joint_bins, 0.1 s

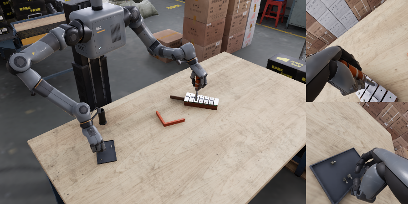R joints 1 85 -55 113 3 -35 95, 430 -392 24, -3 0 -100, 98 -22 -3, 3, tips 17 33 107, 25 60 109, 6 44 75, -13 40 67. L joints 12 30 -15 109 18 -77 26, 584 259 155, -2 0 -100, -100 0 2, 21, tips 17 -27 124, 25 -65 124, 6 -64 124, -14 -43 56. Torso joints 703. Base. Camera 1246 -891 991, -53 60 -59, 75 66 -1

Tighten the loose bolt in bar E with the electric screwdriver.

128 128 128 128 128 128 128 7 128 128 128 128 128 128 128 128 128 128 128 128 128 128 128 128 128 128 128 18 128 128 128 128 128 128 128 128 128 128 128 128 128 128 128 128
